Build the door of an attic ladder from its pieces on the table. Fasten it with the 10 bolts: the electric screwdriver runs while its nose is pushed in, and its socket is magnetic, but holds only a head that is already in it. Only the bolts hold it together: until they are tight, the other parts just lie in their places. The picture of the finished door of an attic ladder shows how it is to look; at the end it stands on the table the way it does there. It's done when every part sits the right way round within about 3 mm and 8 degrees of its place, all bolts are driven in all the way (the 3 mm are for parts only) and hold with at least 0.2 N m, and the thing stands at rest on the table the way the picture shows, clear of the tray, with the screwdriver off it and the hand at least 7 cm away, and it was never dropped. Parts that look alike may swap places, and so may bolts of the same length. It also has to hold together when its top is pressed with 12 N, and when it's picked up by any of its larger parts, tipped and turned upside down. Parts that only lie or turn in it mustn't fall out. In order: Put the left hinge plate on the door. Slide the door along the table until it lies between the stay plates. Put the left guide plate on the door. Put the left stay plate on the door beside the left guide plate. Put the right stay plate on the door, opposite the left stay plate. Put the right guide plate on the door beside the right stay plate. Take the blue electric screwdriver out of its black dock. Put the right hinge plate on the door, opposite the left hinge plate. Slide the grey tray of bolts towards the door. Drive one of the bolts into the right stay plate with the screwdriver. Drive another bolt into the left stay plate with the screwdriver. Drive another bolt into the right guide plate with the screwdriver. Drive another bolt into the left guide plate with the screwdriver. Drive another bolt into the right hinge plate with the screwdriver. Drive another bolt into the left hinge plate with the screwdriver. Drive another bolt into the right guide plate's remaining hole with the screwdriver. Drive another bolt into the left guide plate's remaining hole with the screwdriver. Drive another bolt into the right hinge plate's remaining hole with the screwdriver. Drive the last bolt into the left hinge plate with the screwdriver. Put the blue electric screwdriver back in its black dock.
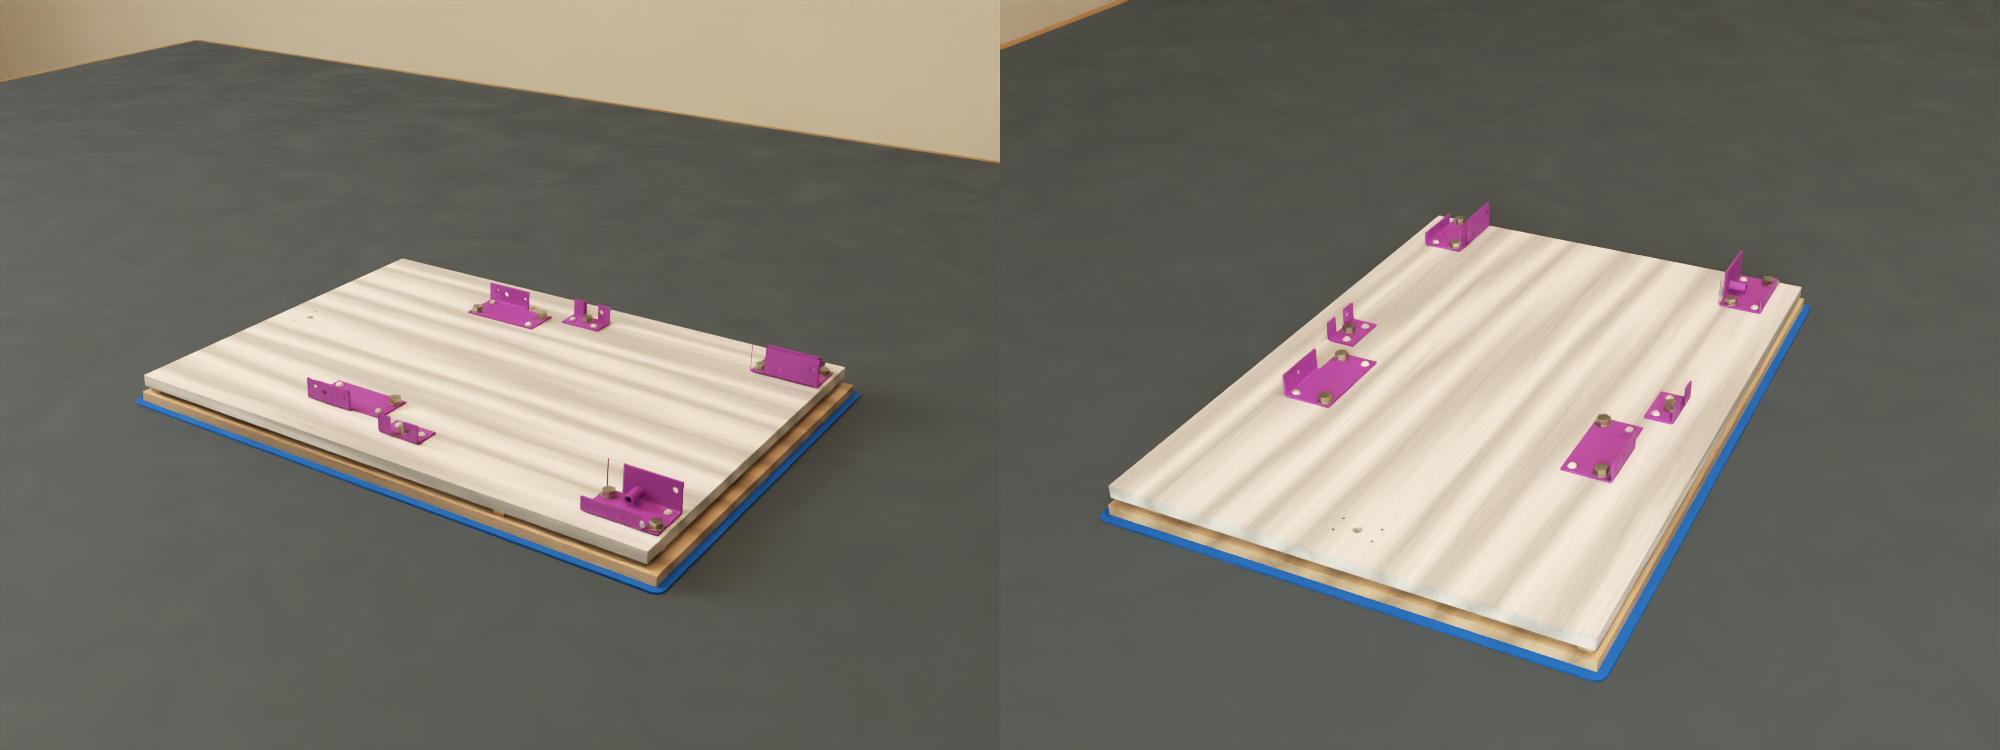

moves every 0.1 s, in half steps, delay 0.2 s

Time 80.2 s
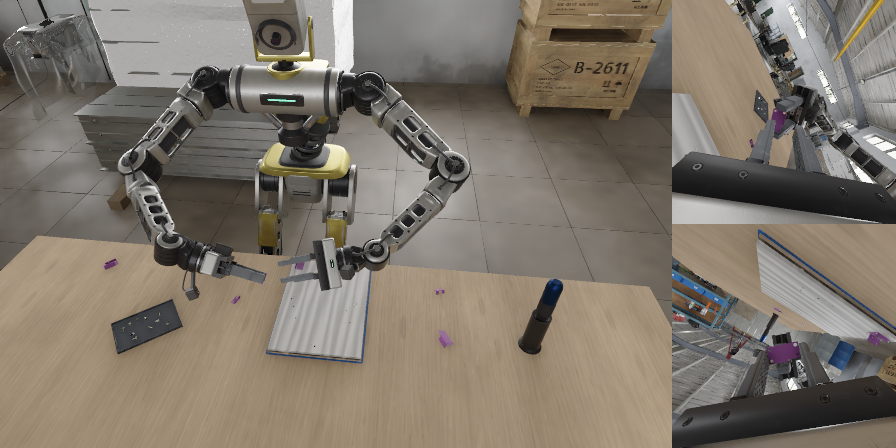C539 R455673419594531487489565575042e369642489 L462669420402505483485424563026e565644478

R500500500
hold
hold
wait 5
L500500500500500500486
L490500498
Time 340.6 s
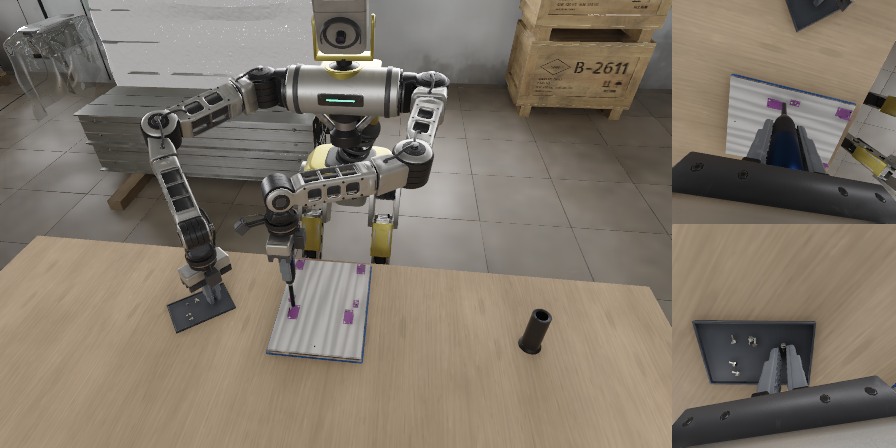C539 R416704431500600500572501569009e389618490 L467672422500600499513501599031e535618447

hold
hold
hold
hold
hold
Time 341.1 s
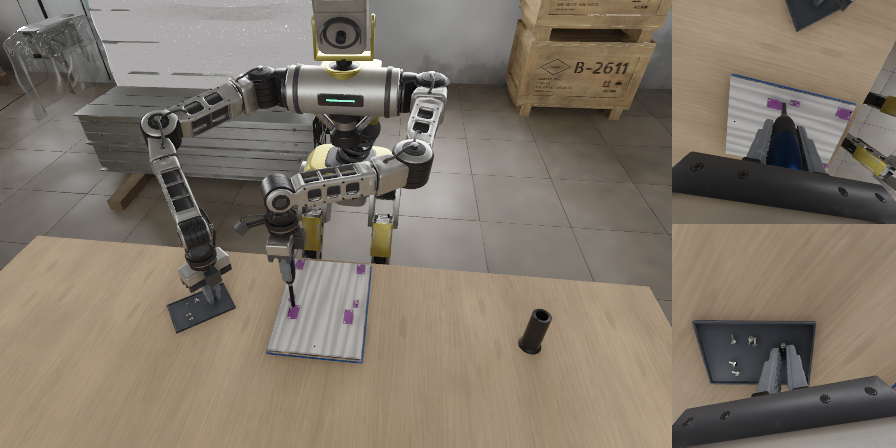C539 R416704431500600500572501569009e389618490 L467672422500600499513501599031e535618447

hold
hold
hold
hold
hold
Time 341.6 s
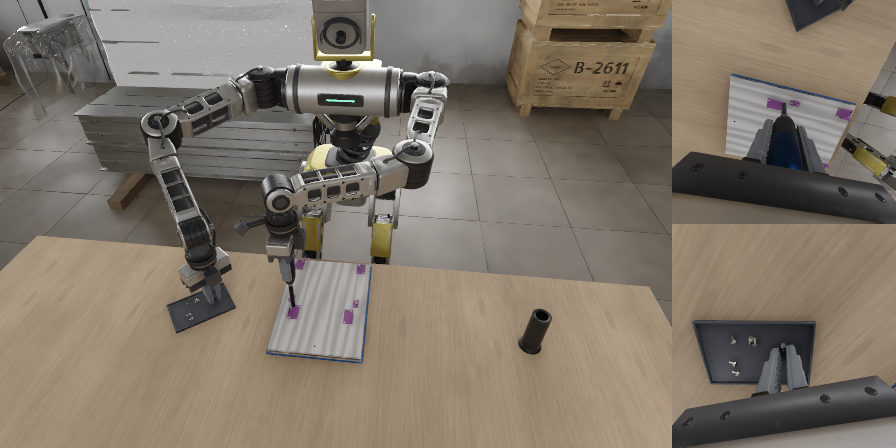C539 R416704431500600500572501569009e389618490 L467673422500600499513501599031e535618447

hold
hold
hold
hold
hold
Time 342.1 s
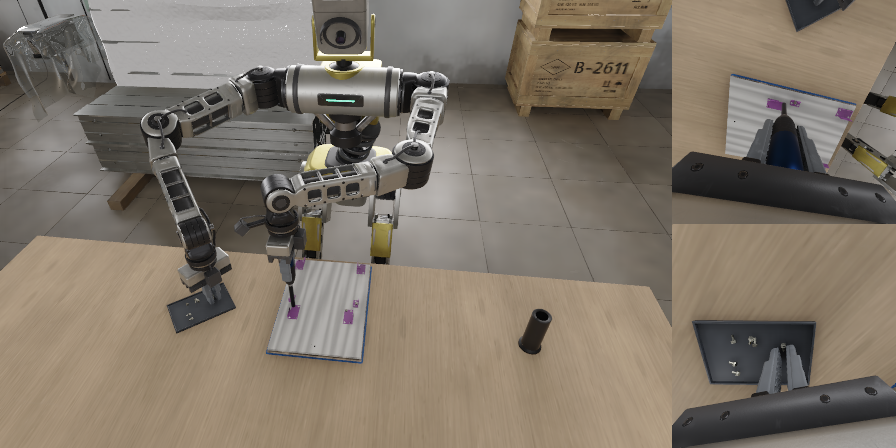C539 R416704431500600500572501569009e389618490 L467673422500600499513501599031e535618447

hold
hold
hold
hold
hold
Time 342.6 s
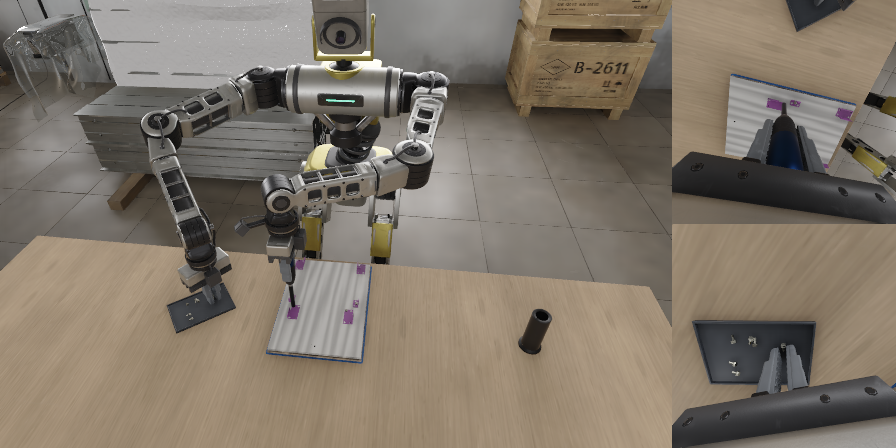C539 R416704431500600500572501569009e389618490 L467673422500600499513501599031e535618447

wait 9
R500506500500500500497
L500500500
L500482500
R500506500500500500508 L500460500
L498438499
R498506499500500500497 L496418498
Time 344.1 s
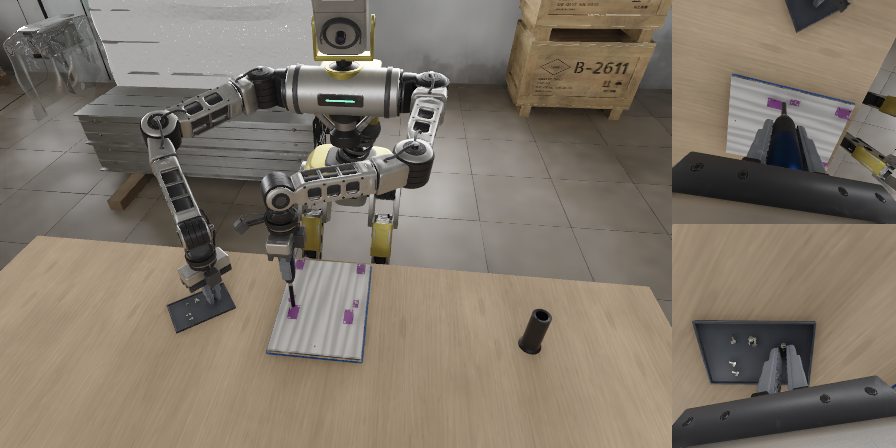C539 R417704432500600500572500569004e389618490 L467671423500600499513501599031e535618447

L500410496
R498506499 L509424474
R500504500 L521454448
R500490500 L523484447
R503470499 L516502463
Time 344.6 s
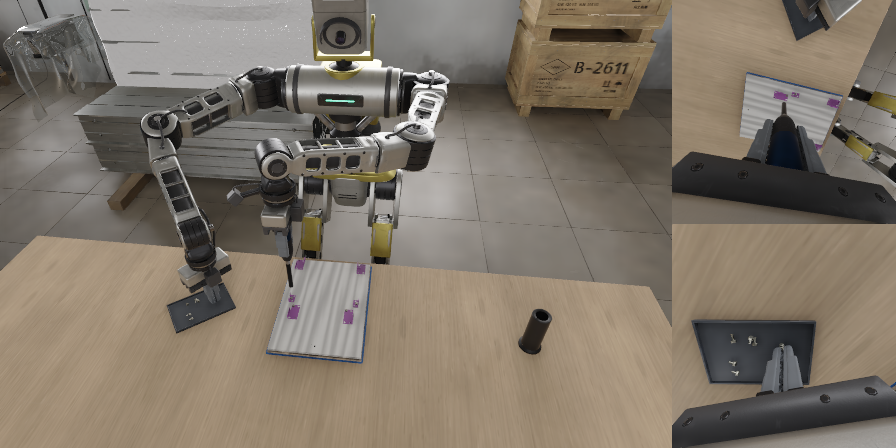C539 R416704431500600500572500569002e389618490 L468651419500600500513500599031e534607447

R511446496497490497500 L508506482
R520436494495474491500
R526452490490446483500
R531478489483420473500
R533496490475406467500
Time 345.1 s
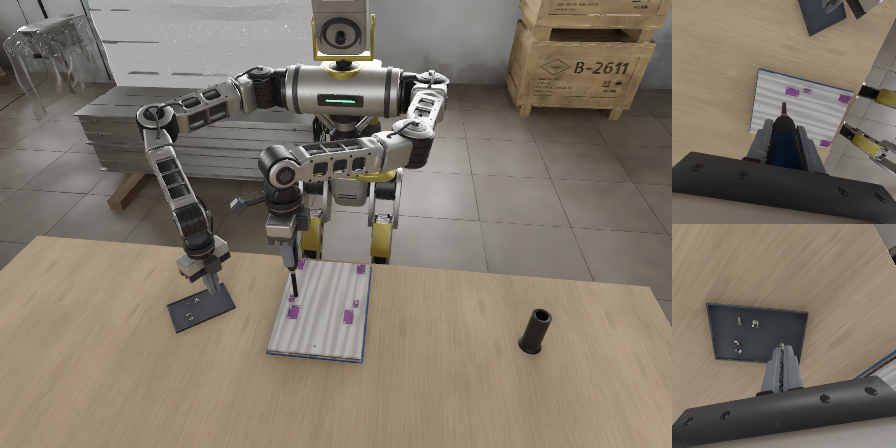C539 R419693430504600498563499578002e387614492 L471651412500600500513500599031e533606447

R531498489468402469500 L500500500
R532496488460404472500
R533494488453406473500
R531494489445410476500
R528494490438412477500
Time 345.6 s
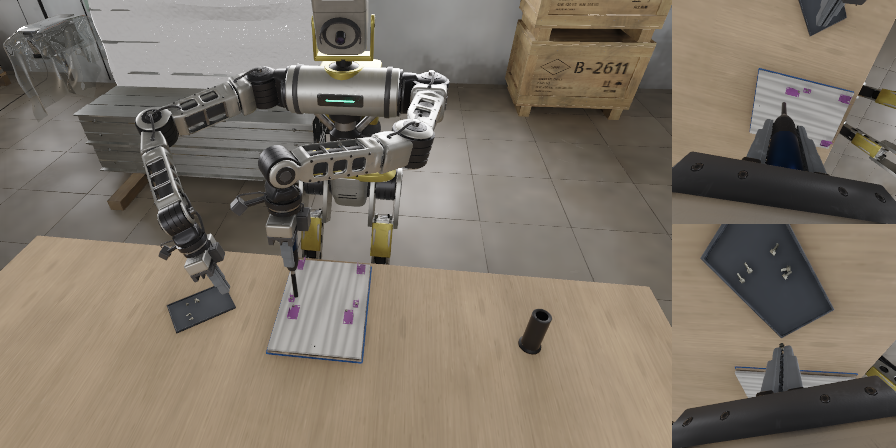C539 R428691427537592488484519597002e383619497 L471651412500600500513500599031e534606447

R529494489433418479500
R532494488427422481500
R531492489422426484500
R529492489418430484500
R527492488414436487500
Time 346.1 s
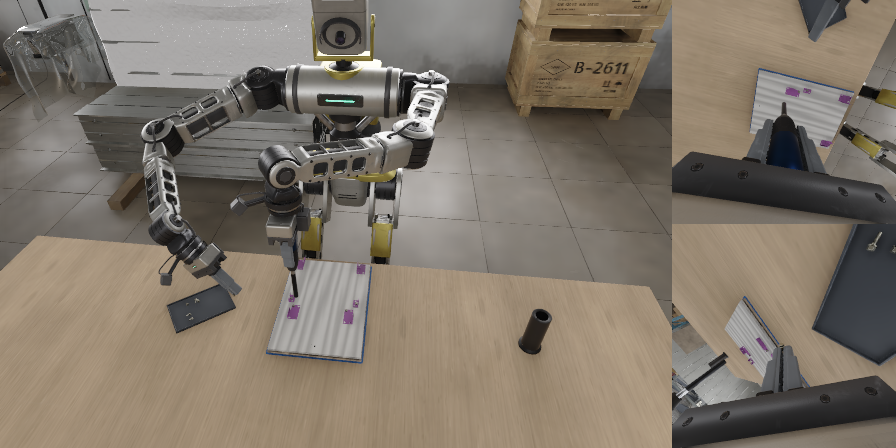C539 R436689424566572478437569536002e383629503 L471651412500600500513500599031e534606447

R529492489410442487500
R528492490404450489500
R526492491400456489500e527552503
R524490491397462490500
R526490490397468490500
